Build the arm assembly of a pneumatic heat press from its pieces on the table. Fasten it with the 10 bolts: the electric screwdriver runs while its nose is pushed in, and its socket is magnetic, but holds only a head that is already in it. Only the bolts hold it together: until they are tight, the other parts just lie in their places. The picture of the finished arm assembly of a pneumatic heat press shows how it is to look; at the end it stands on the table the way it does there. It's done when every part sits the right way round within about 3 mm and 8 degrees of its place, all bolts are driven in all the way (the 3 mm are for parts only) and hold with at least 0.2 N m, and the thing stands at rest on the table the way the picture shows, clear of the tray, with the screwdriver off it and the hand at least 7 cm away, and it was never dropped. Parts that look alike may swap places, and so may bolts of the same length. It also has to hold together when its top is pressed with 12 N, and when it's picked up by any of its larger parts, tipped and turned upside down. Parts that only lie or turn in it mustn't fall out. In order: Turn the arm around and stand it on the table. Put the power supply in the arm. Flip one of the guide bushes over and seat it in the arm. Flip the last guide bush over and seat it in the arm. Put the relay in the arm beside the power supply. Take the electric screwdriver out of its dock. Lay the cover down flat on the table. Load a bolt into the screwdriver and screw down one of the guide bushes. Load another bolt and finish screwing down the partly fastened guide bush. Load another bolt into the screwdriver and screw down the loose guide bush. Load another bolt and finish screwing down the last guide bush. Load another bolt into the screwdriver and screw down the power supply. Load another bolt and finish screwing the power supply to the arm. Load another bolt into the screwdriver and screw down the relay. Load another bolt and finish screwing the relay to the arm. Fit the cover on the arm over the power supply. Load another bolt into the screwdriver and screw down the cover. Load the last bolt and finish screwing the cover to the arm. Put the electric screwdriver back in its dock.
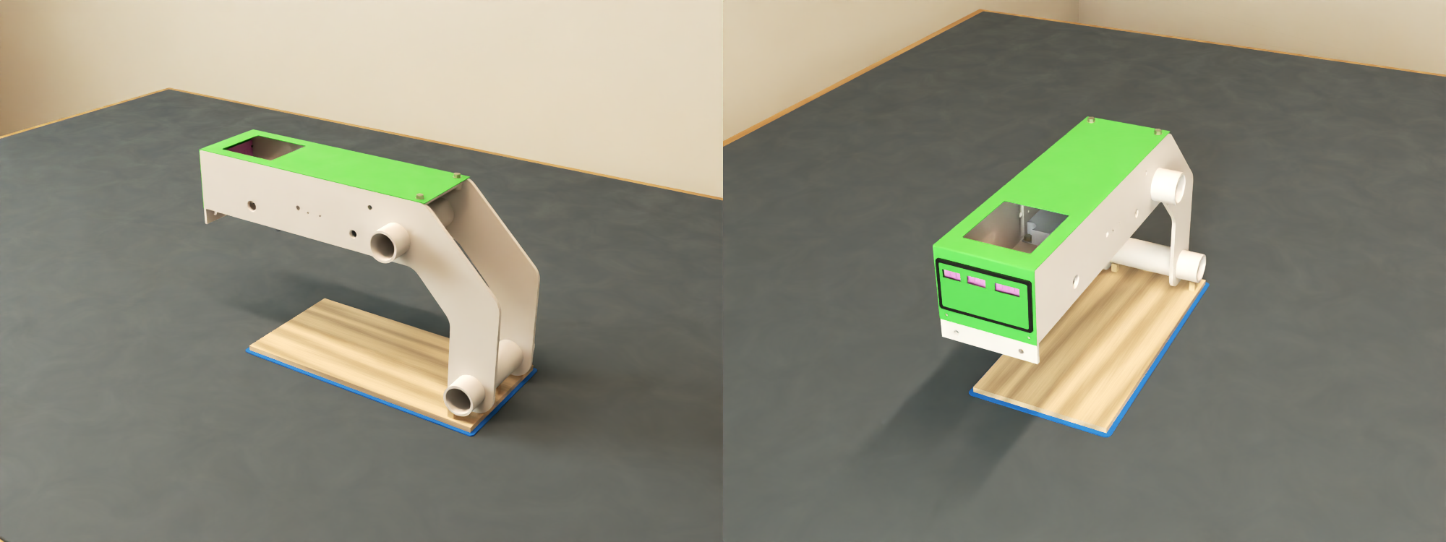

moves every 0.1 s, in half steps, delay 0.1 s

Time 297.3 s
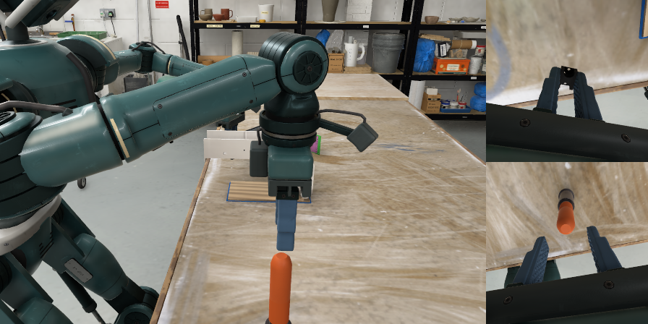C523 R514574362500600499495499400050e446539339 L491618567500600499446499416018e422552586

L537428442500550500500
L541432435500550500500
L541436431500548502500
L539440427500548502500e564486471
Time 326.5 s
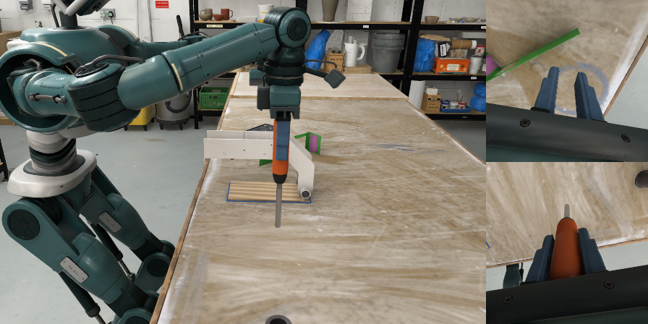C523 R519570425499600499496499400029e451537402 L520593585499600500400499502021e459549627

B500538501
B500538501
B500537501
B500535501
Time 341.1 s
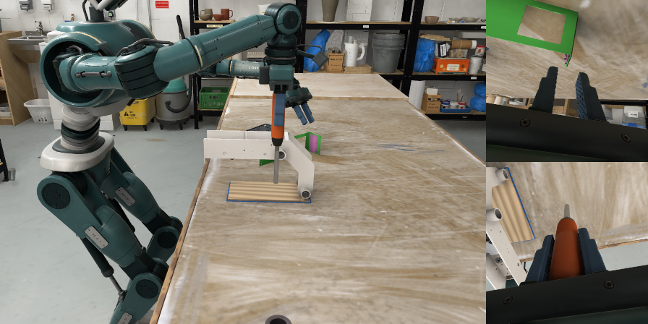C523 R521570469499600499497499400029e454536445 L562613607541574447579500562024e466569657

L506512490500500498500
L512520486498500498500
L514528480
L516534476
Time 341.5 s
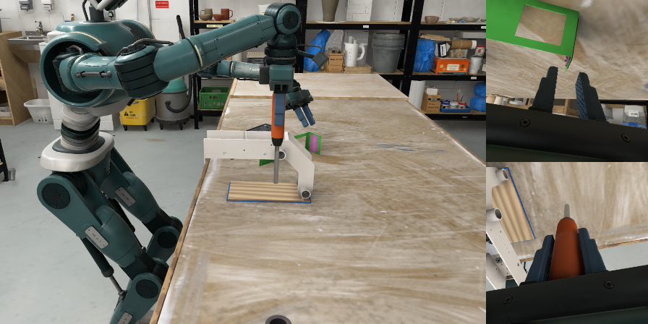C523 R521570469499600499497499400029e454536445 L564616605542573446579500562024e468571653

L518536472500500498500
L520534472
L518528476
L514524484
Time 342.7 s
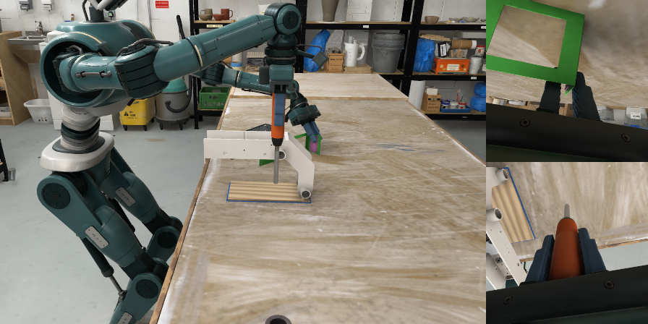C523 R521570469499600499497499400029e454536445 L570626597542573446579500562007e473574641

hold
hold
hold
hold
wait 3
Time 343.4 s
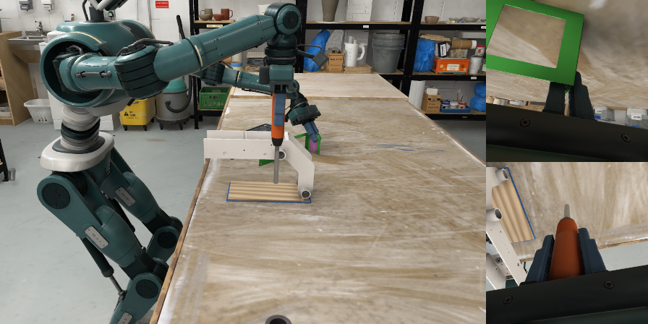C523 R521570469499600499497499400029e454536445 L570626597541573446579501561007e473574641

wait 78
L502498500
L502494500
L502486500
L500478500
L500472500
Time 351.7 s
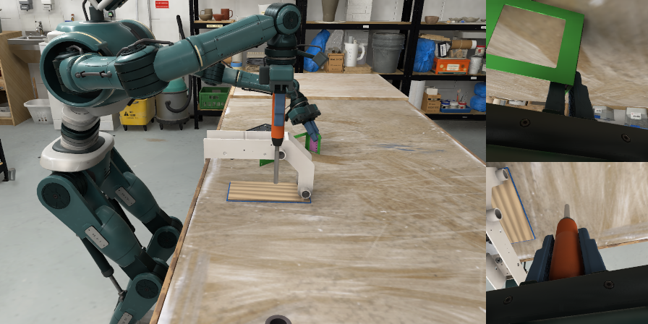C523 R521570469499600499497499400029e454536445 L570624597542573446579499562007e473573642

L500468500
L500470500
L500474500
L500480500
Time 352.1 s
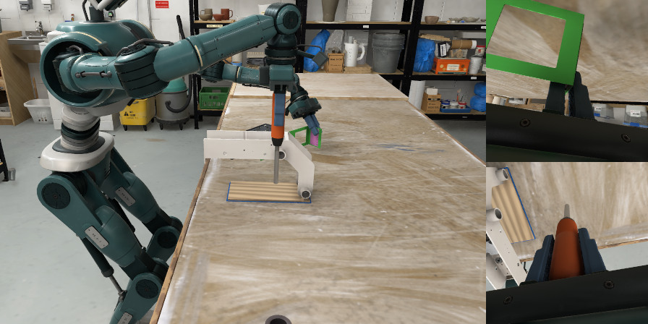C523 R521570469499600499497499400029e454536445 L570618597542573446579500562007e473571644

L500488500
L500494500
hold
hold
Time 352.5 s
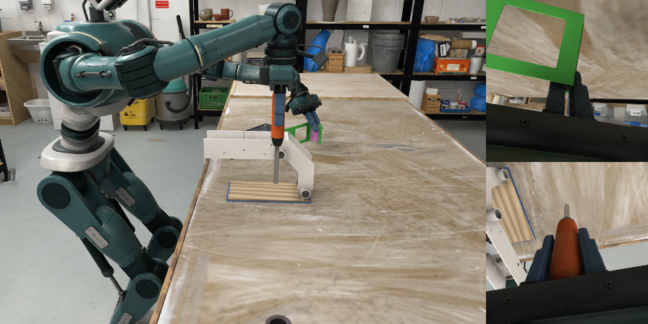C523 R521570469499600499497499400029e454536445 L570616597542573446579500562007e473570645

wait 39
L498494500500502498500
L494488498502508496500
L488476496508518492500
L482464494510528486500
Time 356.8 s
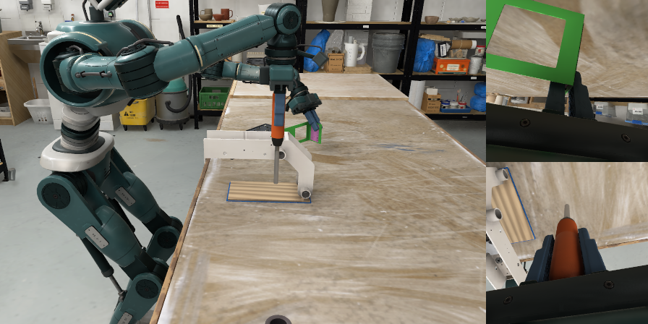C523 R521570469499600499497499400029e454536445 L569615597542573446581497558007e473569646

L474452492514536482500
L468448492514542480500
L462446488516546478500
L458450486514546476500
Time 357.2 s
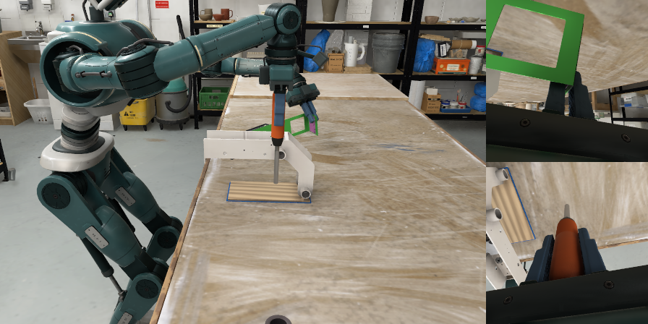C523 R521570469499600499497499400029e454536445 L563605595536573443592480533007e471566651

L454452484514546476500
L448456481514546476500
L444462479512546476500
L440468479510546474500
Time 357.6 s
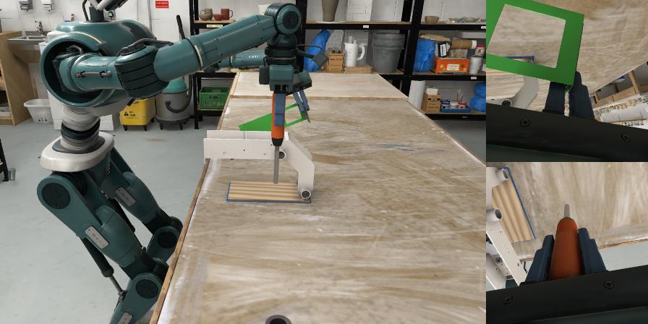C523 R521570469499600499497499400029e454536445 L553595591530574440592461498007e468564658

L440472479510546474500
L440476479510546474500
L438480477510546474500
L436484477508546474500
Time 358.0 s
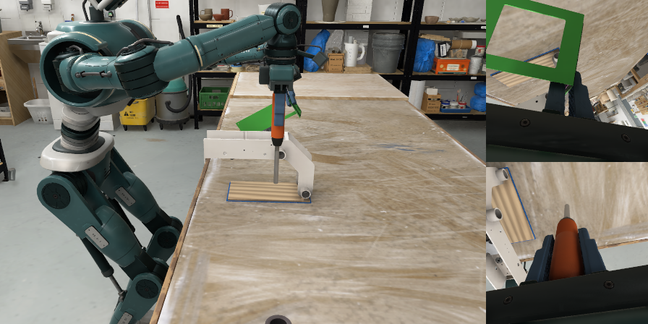C523 R521570469499600499497499400029e454536445 L539589586524573436576445465007e464563663

L434488477508546474500
L434492479506546474500
L434496477504546472500
L434502477504546472500
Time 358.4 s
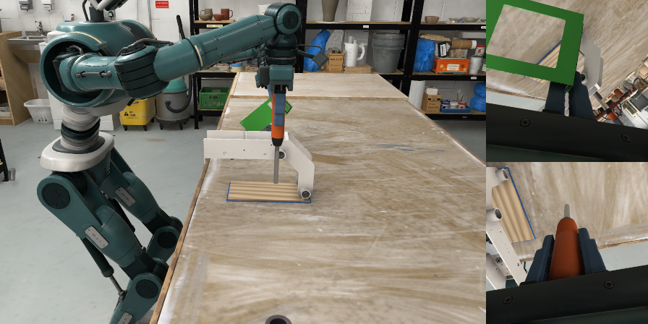C523 R521570469499600499497499400029e454536445 L525587582516573434548435440007e460564667

L434508477504546472500
L436512477504546472500
L436516475502546472500
L438520477502544470500
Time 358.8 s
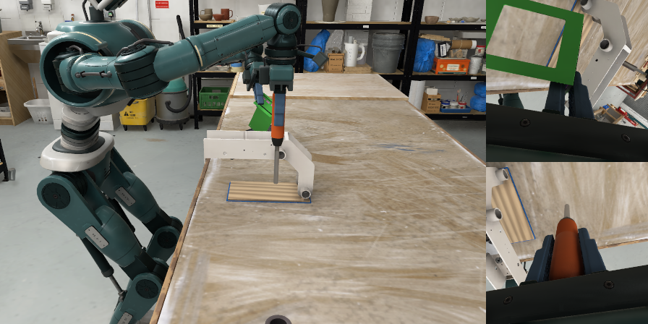C523 R521570469499600499497499400029e454536445 L511589577509572431510431429007e457567669

L440526479500544470500
L442530479500544470500
L444536479498546470500
L446538481498544470500
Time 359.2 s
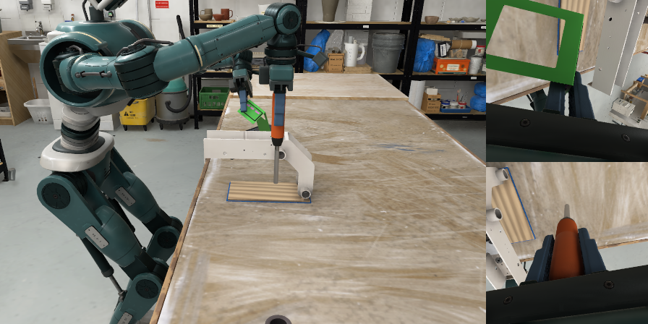C523 R521570469499600499497499400029e454536445 L498596573502571430472433431007e453571671

L450544483496544470500
L456548486496544470500
L462554488494544468500
L466556490494544468500
